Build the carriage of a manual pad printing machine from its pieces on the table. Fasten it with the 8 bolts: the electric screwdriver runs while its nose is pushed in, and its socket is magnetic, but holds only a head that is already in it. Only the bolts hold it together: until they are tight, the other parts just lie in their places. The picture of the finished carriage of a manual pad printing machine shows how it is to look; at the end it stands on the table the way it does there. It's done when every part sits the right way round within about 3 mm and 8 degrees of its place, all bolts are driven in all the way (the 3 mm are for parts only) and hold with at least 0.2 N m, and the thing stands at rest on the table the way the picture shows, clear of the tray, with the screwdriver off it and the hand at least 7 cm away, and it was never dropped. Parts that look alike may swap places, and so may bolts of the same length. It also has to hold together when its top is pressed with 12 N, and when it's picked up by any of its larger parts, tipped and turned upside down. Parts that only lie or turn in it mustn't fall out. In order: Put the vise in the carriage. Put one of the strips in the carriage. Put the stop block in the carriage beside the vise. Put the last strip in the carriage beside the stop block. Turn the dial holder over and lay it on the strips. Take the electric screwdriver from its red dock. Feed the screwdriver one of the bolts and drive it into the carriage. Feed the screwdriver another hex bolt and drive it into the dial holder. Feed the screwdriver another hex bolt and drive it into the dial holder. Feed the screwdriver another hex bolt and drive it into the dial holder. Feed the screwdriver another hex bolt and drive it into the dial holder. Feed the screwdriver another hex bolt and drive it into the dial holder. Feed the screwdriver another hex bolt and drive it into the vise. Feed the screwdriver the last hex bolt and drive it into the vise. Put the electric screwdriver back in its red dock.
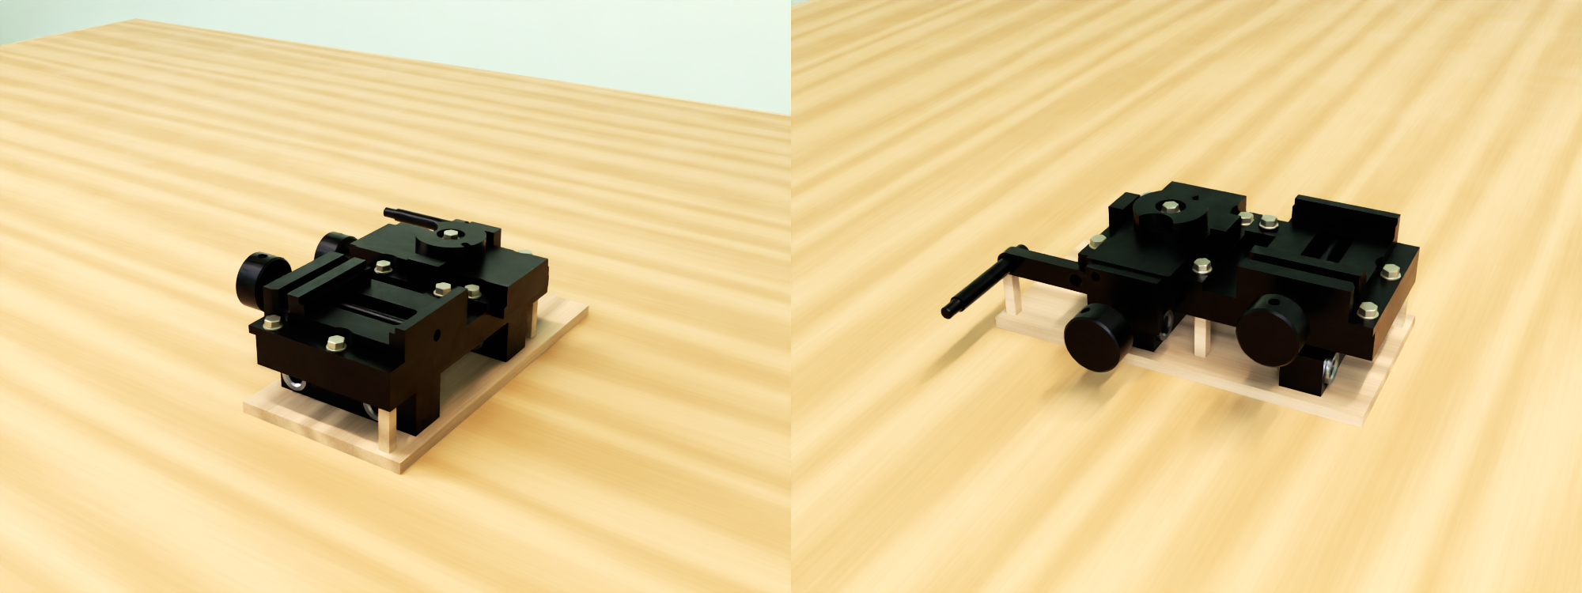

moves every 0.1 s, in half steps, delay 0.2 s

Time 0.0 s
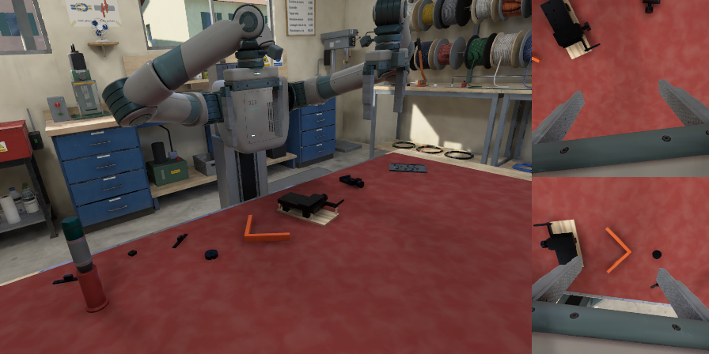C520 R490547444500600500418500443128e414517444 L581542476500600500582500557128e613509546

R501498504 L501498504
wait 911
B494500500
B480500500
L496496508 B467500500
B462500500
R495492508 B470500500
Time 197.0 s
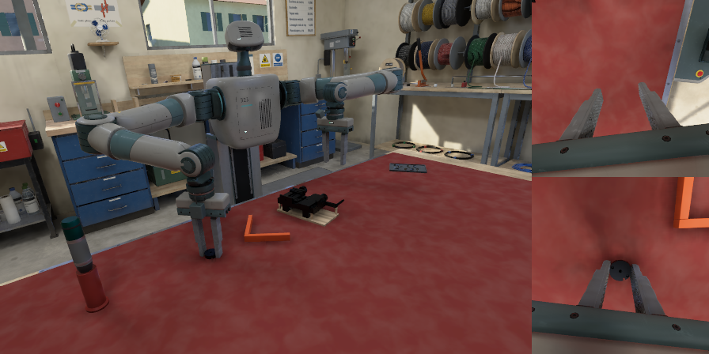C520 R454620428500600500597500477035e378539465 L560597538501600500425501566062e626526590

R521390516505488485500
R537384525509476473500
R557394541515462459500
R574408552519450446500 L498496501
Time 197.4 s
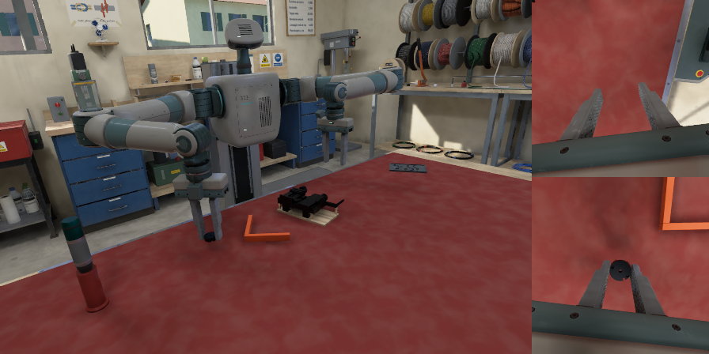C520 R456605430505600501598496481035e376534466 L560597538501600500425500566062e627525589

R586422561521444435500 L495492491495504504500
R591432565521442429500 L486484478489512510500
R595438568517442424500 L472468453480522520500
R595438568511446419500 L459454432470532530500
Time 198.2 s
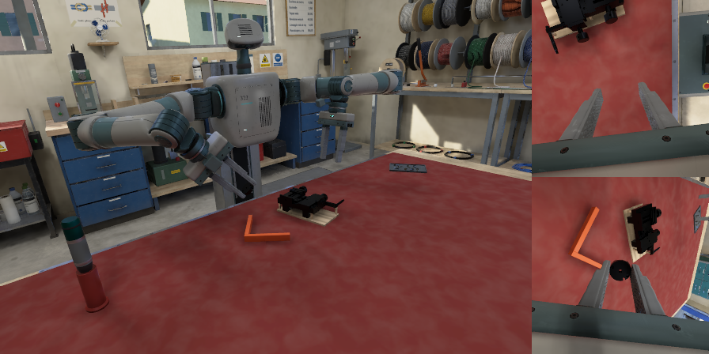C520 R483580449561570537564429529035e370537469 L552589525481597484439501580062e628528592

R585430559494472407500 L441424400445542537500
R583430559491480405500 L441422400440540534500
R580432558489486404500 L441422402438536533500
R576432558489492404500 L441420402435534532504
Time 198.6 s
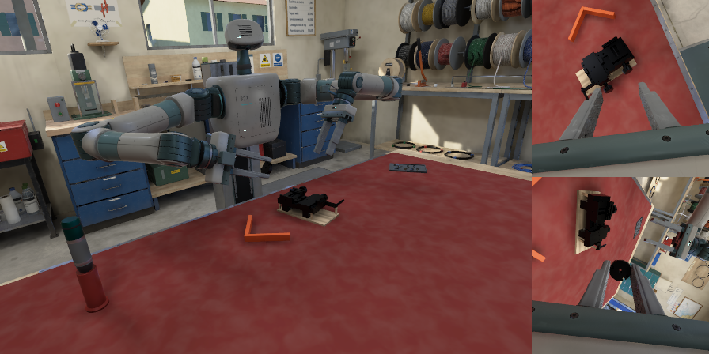C520 R498569458580534550514409540035e371544470 L542577509455583467460515590062e628535593

R568436554490496408500e549602495 L443420401432530531500
R559442547492498418500 L444418403432528529500e476582464
R545456537494500436500 L448420408433524526500
R531468527495500457500 L453424417436520523500
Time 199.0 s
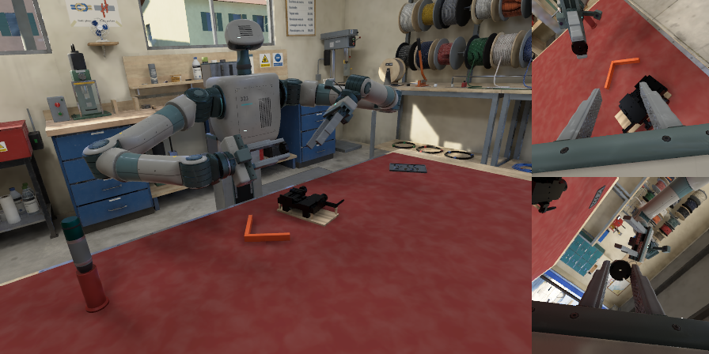C520 R510558467584493554464419546035e376559469 L532564492434558452473541587066e626546590

R517484517498500475500 L463442439449514518500
R508492510 L474460458465508515503
L486478479
L493490492491502505500
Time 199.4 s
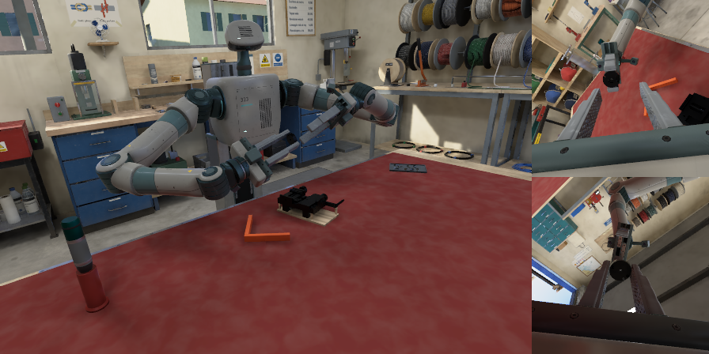C520 R515553471580474554445431548035e383570469 L524553478422531446476565572066e621559583

L498494501496500501495
hold
hold
hold
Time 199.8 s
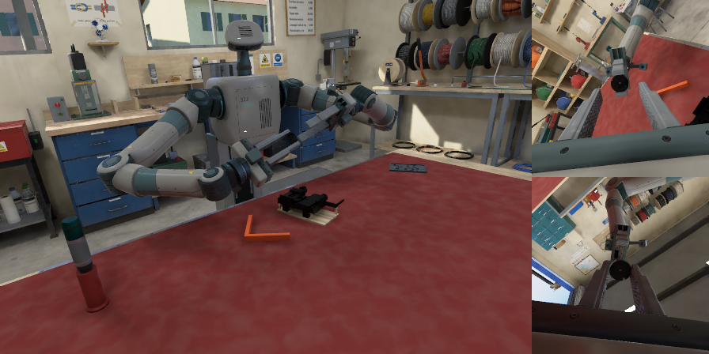C520 R515553471580473554444432548035e384571469 L523551476421526445475568569064e619563581

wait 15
L496500499500500500494
L487502494
L473506484500500500490
L459510474
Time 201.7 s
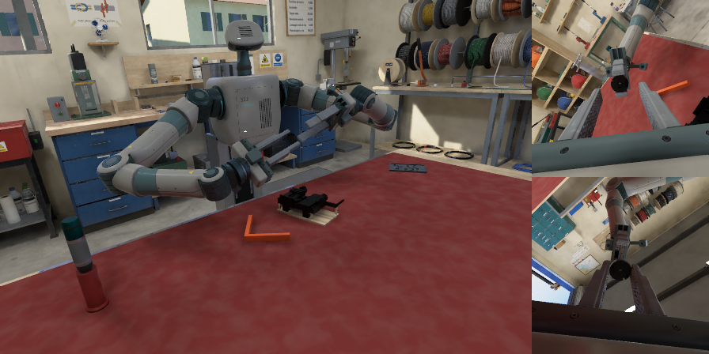C520 R515553471580473554445432548035e384571469 L523551476421526445475568569058e619563581

L453512470
L459510474
L472506482500500500500
hold
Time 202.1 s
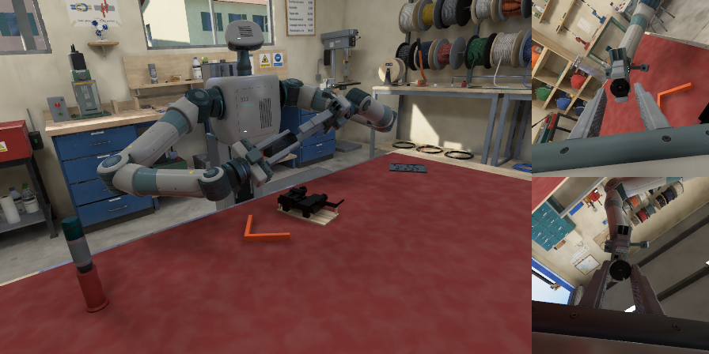C520 R515553471580473554445432548035e384571469 L517553473421526445475568569048e616563576

L496500499500500500503
hold
L499498503500500500460
L499498503500500500460
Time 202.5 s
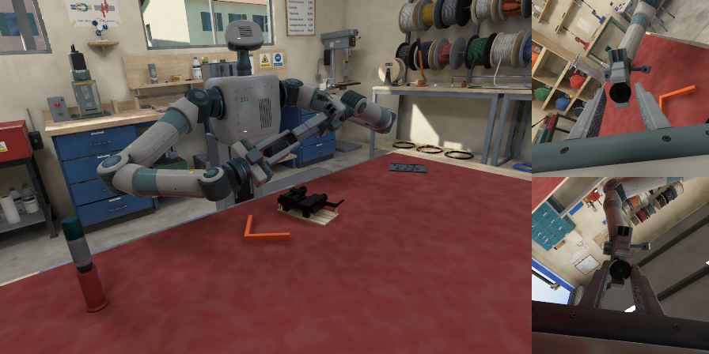C520 R515553471580473554445432548035e384571469 L514554470421526445475568569051e614564572

L499498504500500500490
L499498504500500500490
L499498504500500500490
hold
hold
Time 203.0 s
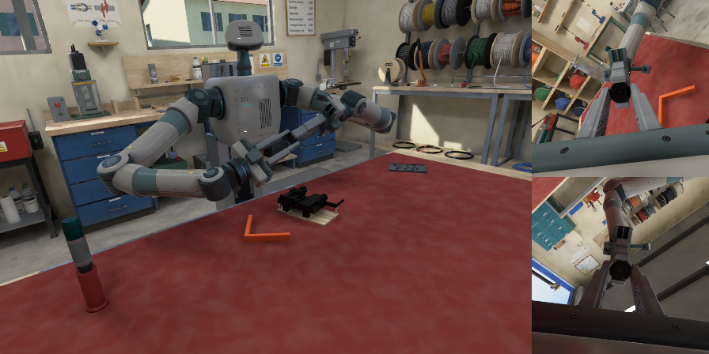C520 R515553471579473555444432548035e384571469 L513554470421526445475568569035e614564572

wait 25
R501498502500500500515
hold
hold
hold
R499498503
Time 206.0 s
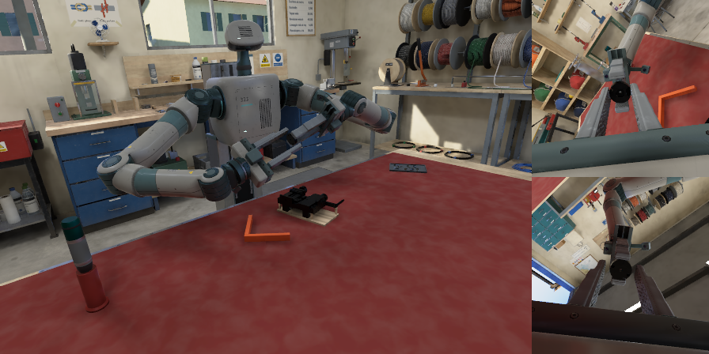C520 R515553471579473555444432547050e384571469 L513554470421526445475568569035e614564572

R490502497
R476506487
R453514470
R432516454496500501500 L501500504
R422504447482500504500 L501508504502502493500
R416490445463498509500 L505520507503504484500
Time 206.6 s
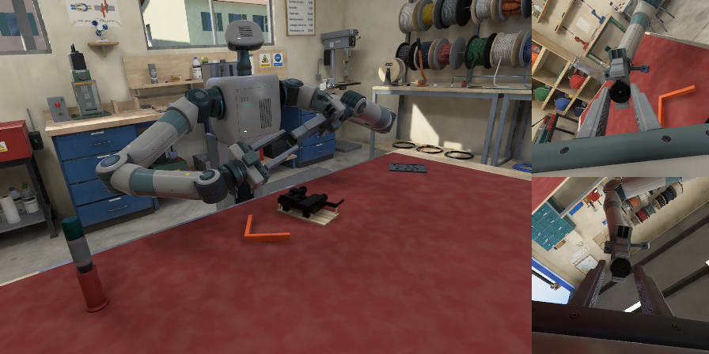C520 R513554470579473555444432547050e382570470 L513554470421526445475568569035e614564572

R414490444442498515500 L510538509507506466500
R406500440428496519500 L516558514512510451500
R400510434421496522500 L523576517517514434500
R396512429417494524500 L526588520522516424500e486394450
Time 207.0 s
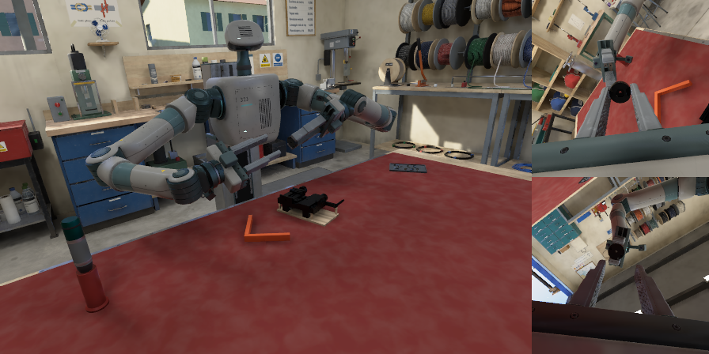C520 R498555460580486558447438558050e375563471 L514557470422534447482569571035e614561572

R395514427418488525500e493436492 L530594523525520421500
R394512425418484525500 L534594524528522420500
R392512424420478527500 L537592525531526421500
R392512424420474527504 L539588526532528423500
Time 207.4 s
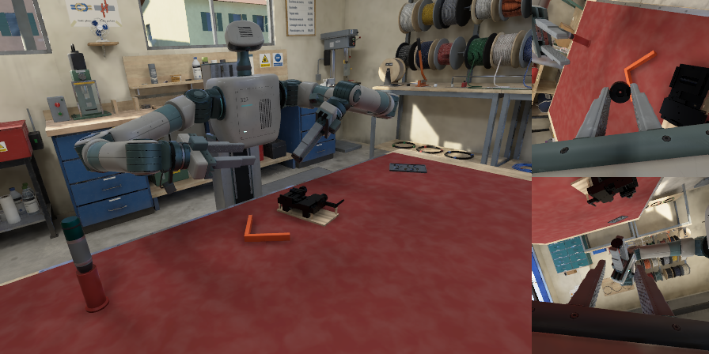C520 R481557448578524558451465580050e371552470 L518572473438567459515561578035e613545565

R390512425424468530500 L537586527534530424500
R390510425426464531500 L537584527534530428500
R387510424429460534500 L532584525531526438500
R387508422433456537505e526454484 L526580520525522453500
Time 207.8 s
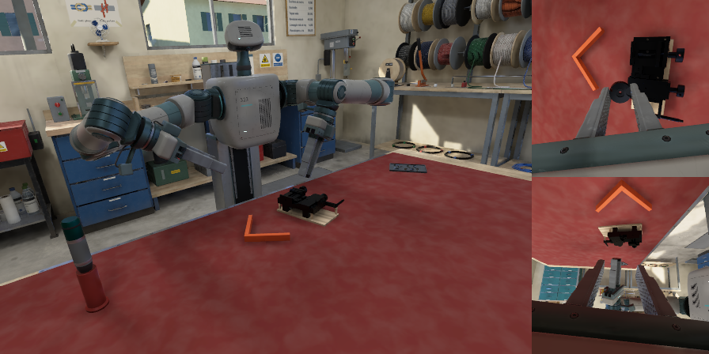C520 R463559435564560549443494582054e372543469 L524587477469593481549533581035e602532552

R386506420438452539500e521444488 L517564513517514470500
R386502420440450541506e512434493 L509544507e470512477
R387504422445450541500e504434501 L504526505502502493500
R390502425450454539503e498442505 Le492514496
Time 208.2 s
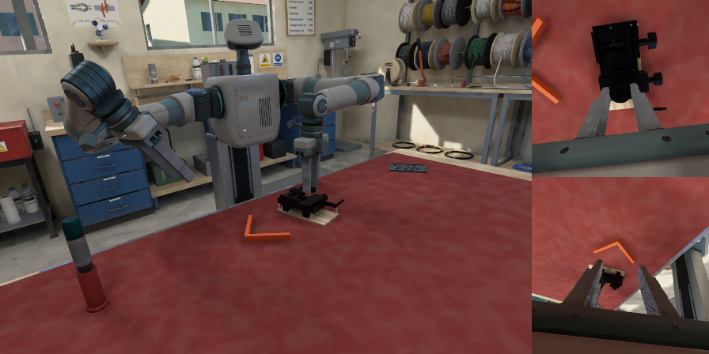C520 R446561423543583534427510568059e375536467 L528599480496600498565504576035e590527541

R396500429460460536500
R403500431468466529500
R410500434474474522500
R416498439481480518500
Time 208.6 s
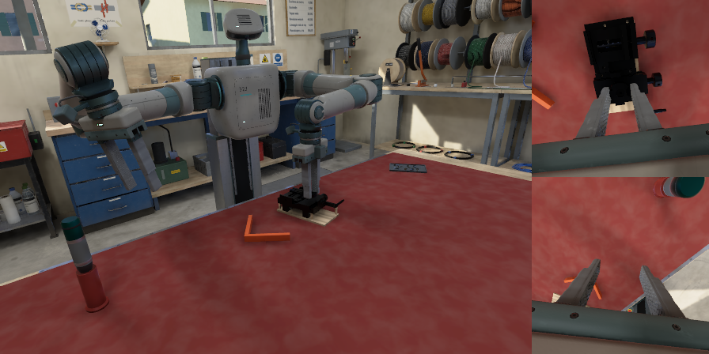C520 R424562408513598513409507541068e374526467 L529604480501600500566500575035e588529540

R420498444487488511500
R426498448492492507504
R429498451e525490493
R437498455e532490488 Le497502497
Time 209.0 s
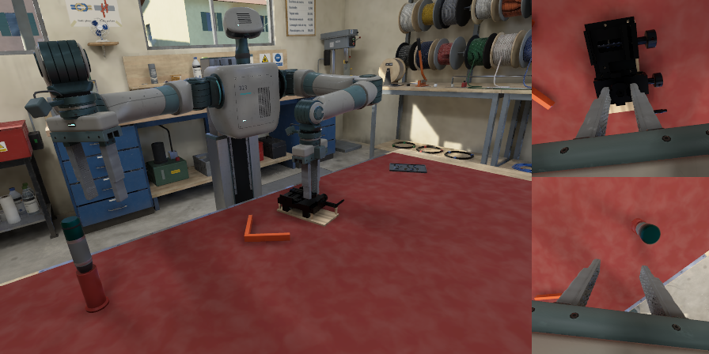C520 R411562399503600503404501529068e373524468 L529604480501600500566500575035e588529540

R448496461
R462494471e531490491
Le495500498
R492496495496500501503e518496498
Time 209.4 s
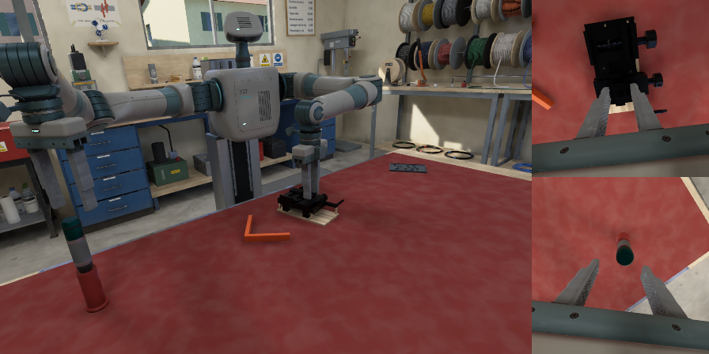C520 R398562390501600502404500527072e376522466 L529604480501600500566500575035e589529540

Le495498498
R501494502498500501494
hold
hold
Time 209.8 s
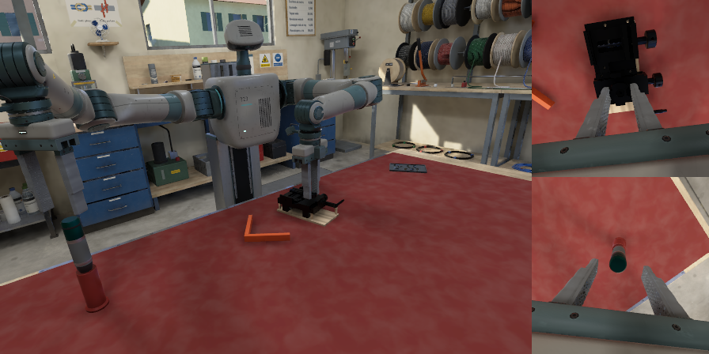C520 R395562387500600501404500527075e377522466 L529604480501600500566500575035e589530540

hold
hold
hold
hold
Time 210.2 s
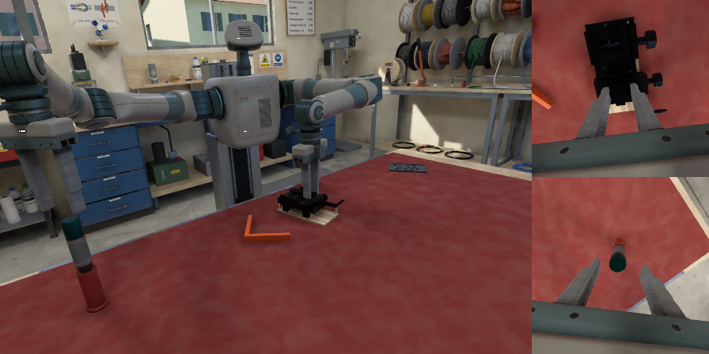C520 R395562387500600501404500527069e377521466 L529604480501600500566500575035e588529540

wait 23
R501498504
R504506505 L501500504
R506518504500500500497 L501504504
R506542504500500500507 L501510504
R506564504500500500490 L501514502
R504584505 L501514502
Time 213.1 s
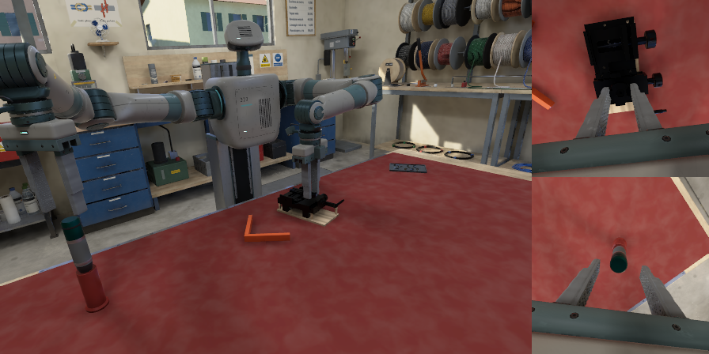C520 R395563387500600501404500527069e377522466 L529604480501600500566500575035e589529540

R502592506 L501512502
R499594504
R499590504498500501491
R499576504
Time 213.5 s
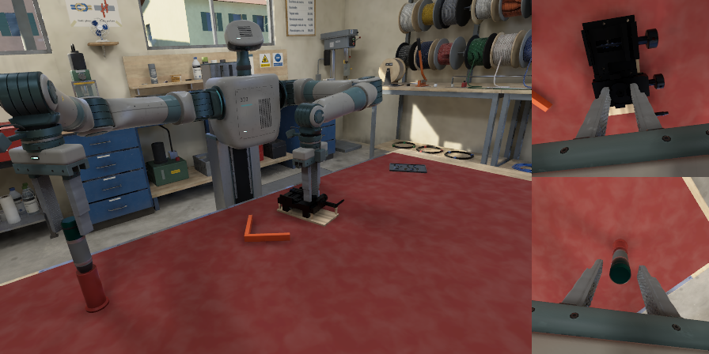C520 R396574387500600501404500527060e374527468 L529607480501600500566500575035e589531540

R501560504499500498496
R501542502499500498500
R501530502
R501518504
